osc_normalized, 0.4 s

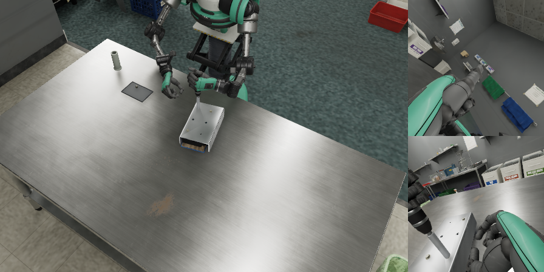R 623 172 115, 1 86 -50, 99 6 12, 7, tips 17 31 106, 18 63 108, 7 44 74, -10 40 66, -21 39 60. L 591 210 276, -23 -97 12, -96 21 -19, 0, tips 67 -94 80, 22 -40 74, 5 -39 73, -11 -36 71, -27 -38 71. Base. Camera 1612 971 1349, -53 -35 -77, -55 83 -1

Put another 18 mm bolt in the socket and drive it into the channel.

[0.000, 0.000, 0.000, 0.000, 0.000, 0.000, 0.85, 0.000, 0.000, 0.000, 0.000, 0.000, 0.000, 0.000, 0.000, 0.000, 0.000, 0.000, 0.000, 0.000, 0.000, 0.000, 0.003, -0.002, 0.027, 0.000, 0.000, 0.000, 1.00, 0.000, 0.000, 0.000, 0.000, 0.000, 0.000, 0.000, 0.000, 0.000, 0.000, 0.000, 0.000, 0.000, 0.000, 0.000, 0.000, 0.000, 0.000]
